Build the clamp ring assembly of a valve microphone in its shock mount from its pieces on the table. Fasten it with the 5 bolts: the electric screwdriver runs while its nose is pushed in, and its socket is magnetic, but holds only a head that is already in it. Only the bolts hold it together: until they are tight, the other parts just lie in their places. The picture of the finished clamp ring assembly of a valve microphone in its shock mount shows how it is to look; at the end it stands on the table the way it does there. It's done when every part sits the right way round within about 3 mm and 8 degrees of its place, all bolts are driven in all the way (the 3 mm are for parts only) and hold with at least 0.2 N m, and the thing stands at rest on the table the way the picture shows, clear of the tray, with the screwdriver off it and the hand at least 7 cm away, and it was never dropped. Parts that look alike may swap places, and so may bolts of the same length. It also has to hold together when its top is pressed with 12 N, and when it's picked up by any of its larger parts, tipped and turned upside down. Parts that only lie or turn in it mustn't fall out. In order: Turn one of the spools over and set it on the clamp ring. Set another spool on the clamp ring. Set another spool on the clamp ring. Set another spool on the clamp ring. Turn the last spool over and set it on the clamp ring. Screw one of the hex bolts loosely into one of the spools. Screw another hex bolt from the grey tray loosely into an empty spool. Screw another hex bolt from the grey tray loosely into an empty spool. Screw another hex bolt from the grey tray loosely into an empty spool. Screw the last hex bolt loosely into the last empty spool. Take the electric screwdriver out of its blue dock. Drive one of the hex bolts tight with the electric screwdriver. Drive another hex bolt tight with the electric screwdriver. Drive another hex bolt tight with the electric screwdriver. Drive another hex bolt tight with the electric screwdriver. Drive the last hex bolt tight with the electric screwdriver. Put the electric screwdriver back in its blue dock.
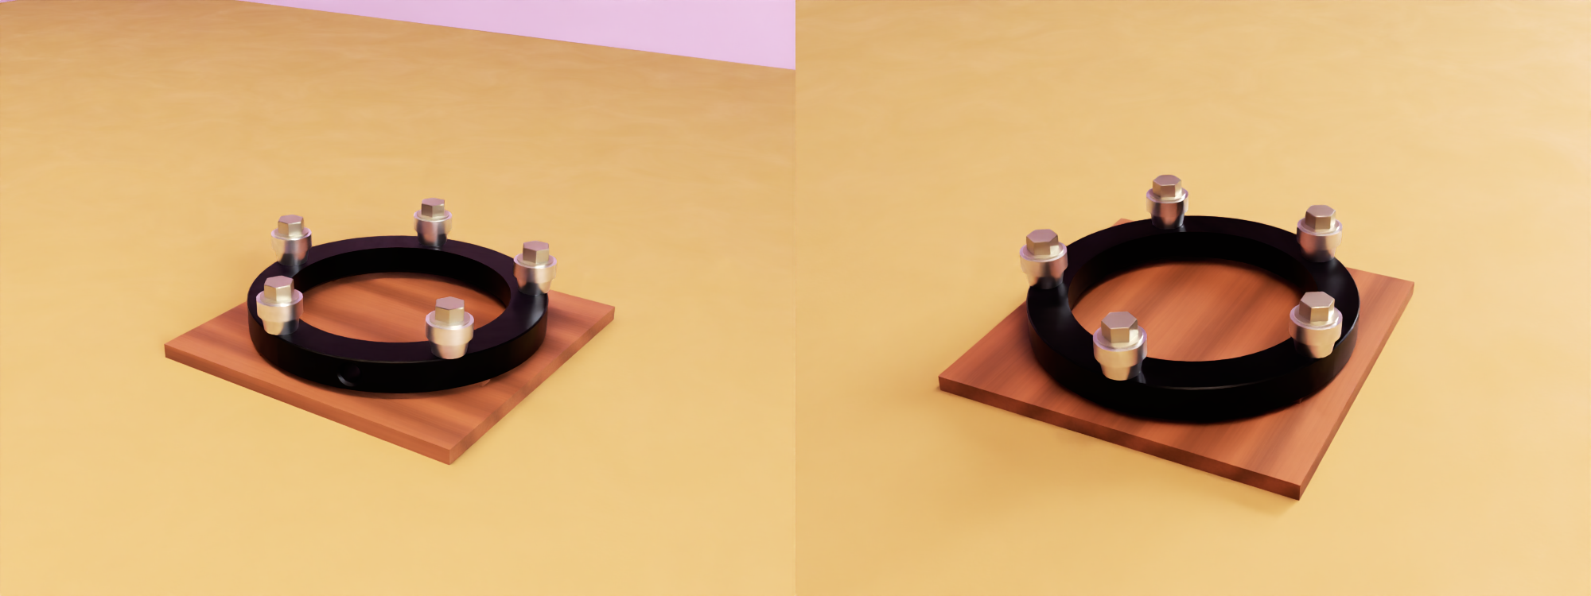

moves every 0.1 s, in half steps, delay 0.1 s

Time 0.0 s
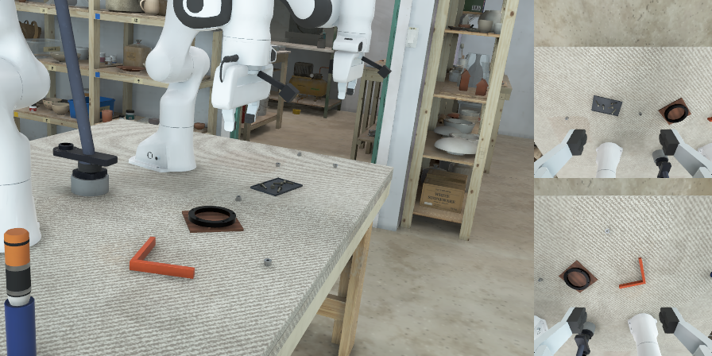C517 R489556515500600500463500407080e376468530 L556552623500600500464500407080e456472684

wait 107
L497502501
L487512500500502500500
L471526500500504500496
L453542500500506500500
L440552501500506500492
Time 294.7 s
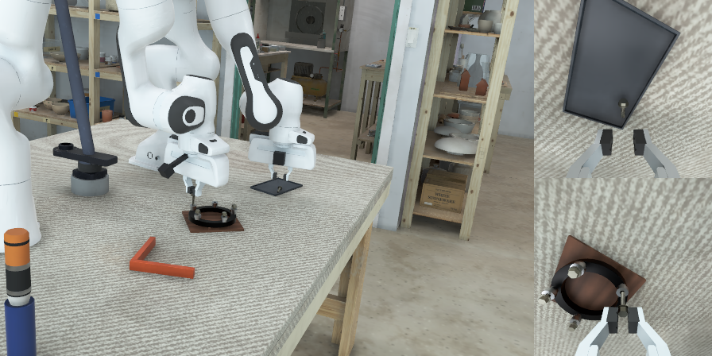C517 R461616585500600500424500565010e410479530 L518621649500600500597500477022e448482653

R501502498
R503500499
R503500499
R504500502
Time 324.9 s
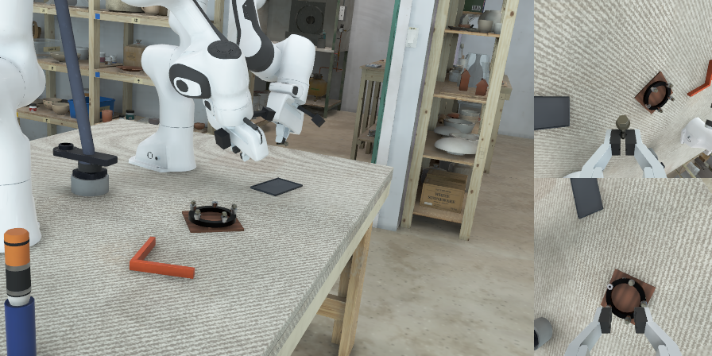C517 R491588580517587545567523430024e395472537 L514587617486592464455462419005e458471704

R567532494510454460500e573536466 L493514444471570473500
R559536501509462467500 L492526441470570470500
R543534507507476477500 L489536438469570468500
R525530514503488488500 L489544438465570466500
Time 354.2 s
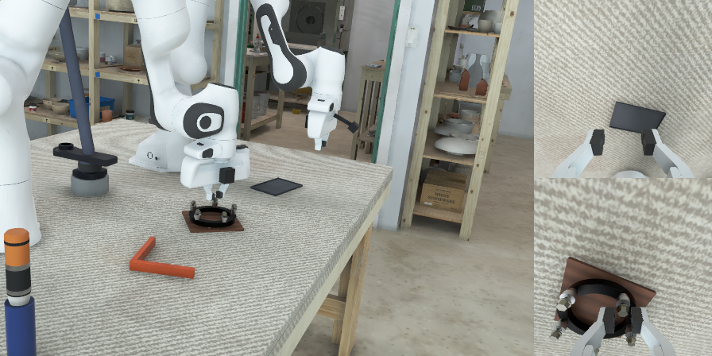C517 R475621594500600500569500572017e415485546 L548598661501600500464500407040e465474699

R500500500502446501500
R498502499502476501500
hold
hold
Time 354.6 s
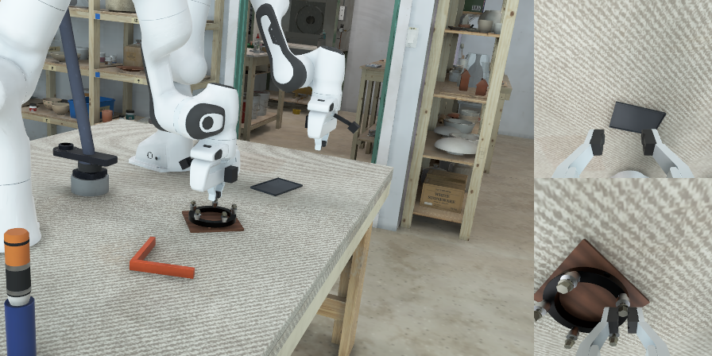C517 R475621593500600500542500591010e416485543 L548598661501600500464500407040e465474699

R500502500500502500497
R500504500
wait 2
R500504500499520502500
R500504500500550500500
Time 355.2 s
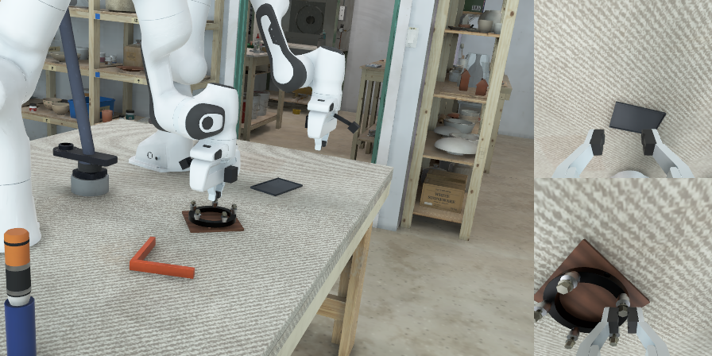C517 R475621593500600500543500590009e416485543 L548598661501600500464500407040e465474699

R500502500500570500500
R500502500500578500500
R500504500500578500500
R500504500500576500500
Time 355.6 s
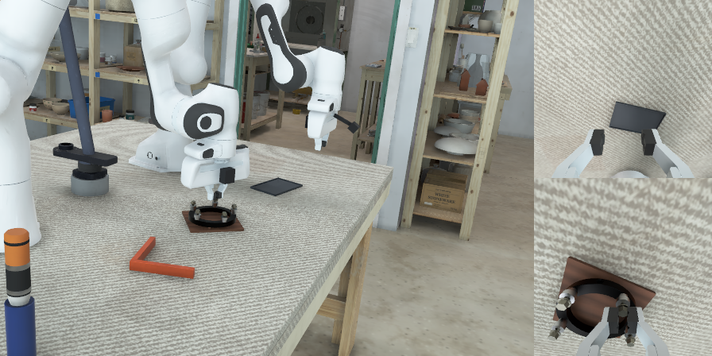C517 R475621593500600500578500563009e415485546 L548598661501600500464500407040e465474699

R500504500500576500500
R500504500499576502500
R498504499499576502500
R498504499500576500500
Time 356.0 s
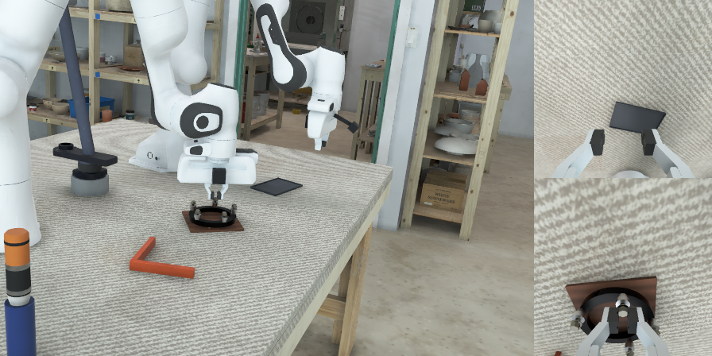C517 R475621593500600500599500511009e413485550 L548598661501600500464500407040e465474699

R498504499500576500500
R500504500500576500500
R500504500500576500500
R498504499500576500500
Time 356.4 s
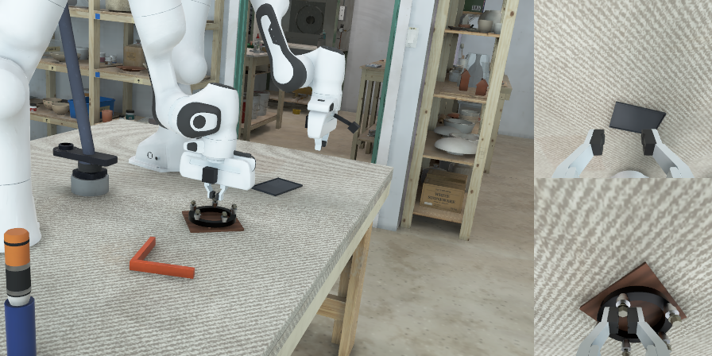C517 R475622593500600500590500456009e411484553 L548598661501600500464500407040e465474699

R498504499499576502500
R498504499499576502500
R498504499500576500500
R498504499500576500500
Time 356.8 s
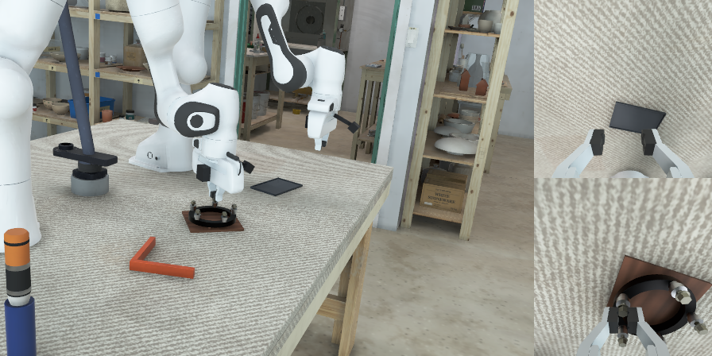C517 R475622593500600500552500415009e410484556 L548598661501600500464500407040e465474699

R498504499499576502500
R498504499499576502500
R498504499500576500500
R498504499500576500500
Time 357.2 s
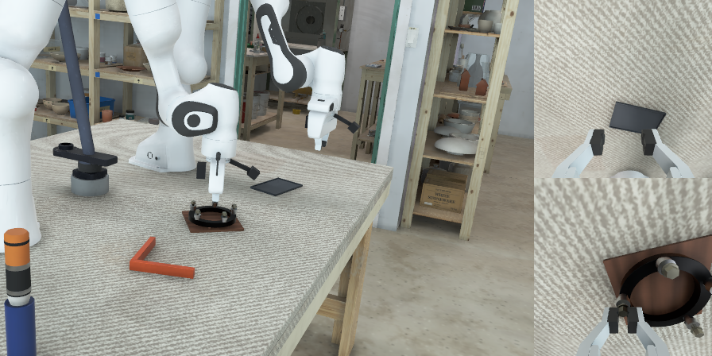C517 R475622593500600500498500400009e408484560 L548598661501600500464500407040e465474699

R498504499499576502500
R498504499499576502500
R498504499500564500500
R498504499500536500500
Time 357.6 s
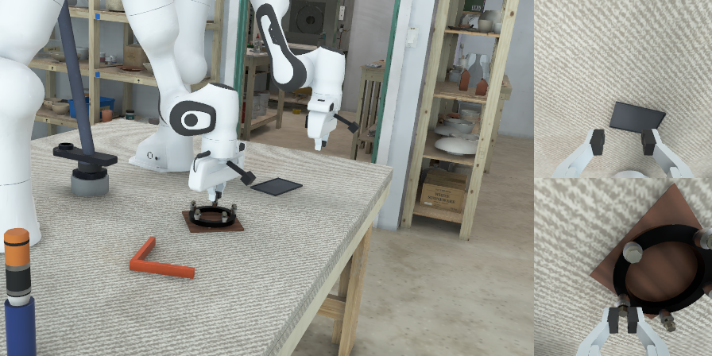C517 R475622593500600500445500417009e406485563 L548598661501600500464500407040e465474699

hold
hold
hold
Re535498448
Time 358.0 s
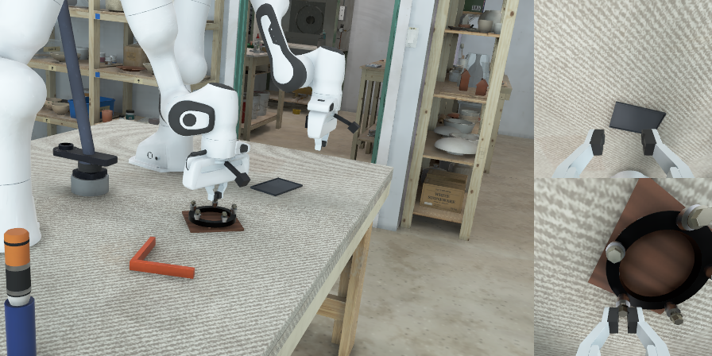C517 R475622593500600500432500427009e405485564 L548598661501600500464500407040e465474699

hold
hold
L500500500
hold
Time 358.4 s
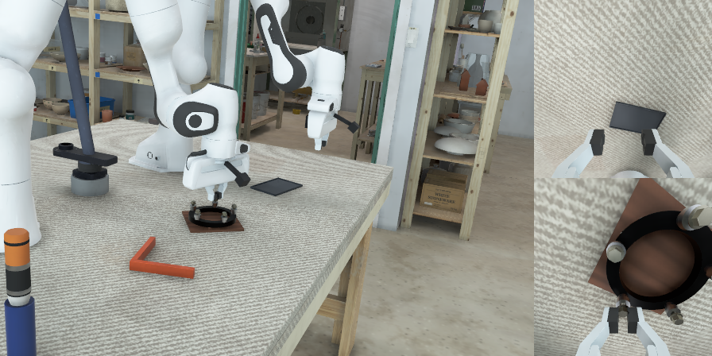C517 R475622593500600500432500427009e409484557 L548598661501600500464500407040e464474699

hold
hold
hold
hold
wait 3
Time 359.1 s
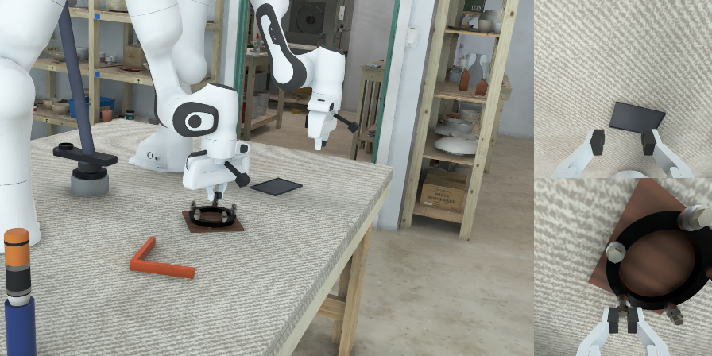C517 R475622593500600500432500427009e409484557 L548598660501600500464500407040e464474699

hold
hold
hold
hold
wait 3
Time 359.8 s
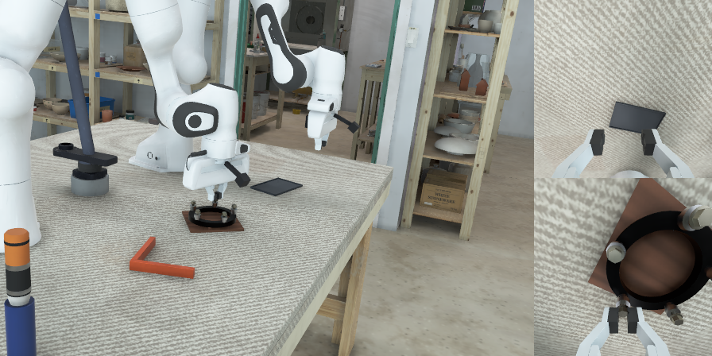C517 R475622593500600500432500427009e409484557 L548598660501600500464500407040e464474699

hold
hold
hold
hold
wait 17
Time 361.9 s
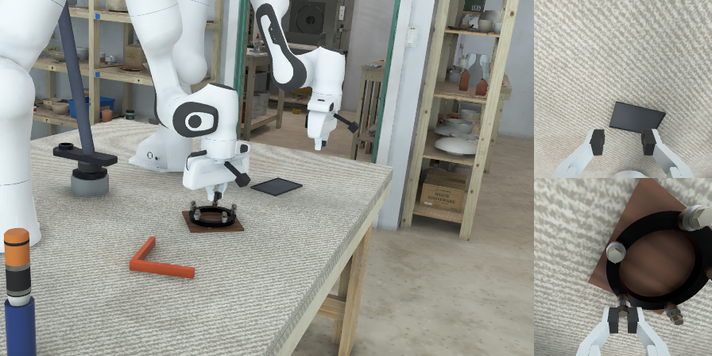C517 R475622593500600500432500427009e409484557 L548598660501600500464500407040e464474699

R500504500499500502511 L493502492496496503503
L481506480492490507500
R498494499 L465510462487480514493
R499476502 L448514442480470519500
